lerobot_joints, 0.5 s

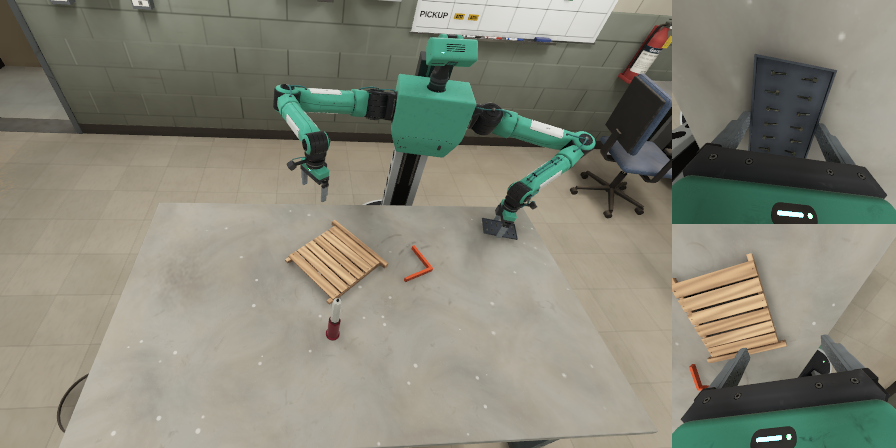R joints 111 68 -103 99 -81 95 -106, 558 -440 253, -1 0 -100, -69 -73 1, 106. L joints 66 82 -89 130 72 -75 -45, 383 382 26, -1 0 -100, 100 -9 -1, 96. Torso joints 571. Base. Camera 1543 -308 1127, -69 -2 -73, -12 99 8
{"right_j1.pos": 110.8, "right_j2.pos": 67.6, "right_j3.pos": -103.0, "right_j4.pos": 99.0, "right_j5.pos": -81.2, "right_j6.pos": 95.0, "right_j7.pos": -105.7, "right_grip.pos": 96, "left_j1.pos": 65.8, "left_j2.pos": 81.8, "left_j3.pos": -89.3, "left_j4.pos": 129.7, "left_j5.pos": 72.2, "left_j6.pos": -74.6, "left_j7.pos": -44.6, "left_grip.pos": 87, "t1.pos": 571.2, "forward.pos": 0.0, "left.pos": 0.0, "turn_left.pos": 0.0}

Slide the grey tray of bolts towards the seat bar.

{"right_j1.pos": 111.3, "right_j2.pos": 67.6, "right_j3.pos": -102.7, "right_j4.pos": 98.9, "right_j5.pos": -80.9, "right_j6.pos": 95.6, "right_j7.pos": -105.8, "right_grip.pos": 96, "left_j1.pos": 68.1, "left_j2.pos": 67.6, "left_j3.pos": -89.6, "left_j4.pos": 132.2, "left_j5.pos": 70.6, "left_j6.pos": -81.1, "left_j7.pos": -22.9, "left_grip.pos": 74, "t1.pos": 565.6, "forward.pos": 0.0, "left.pos": 0.1, "turn_left.pos": 0.0}
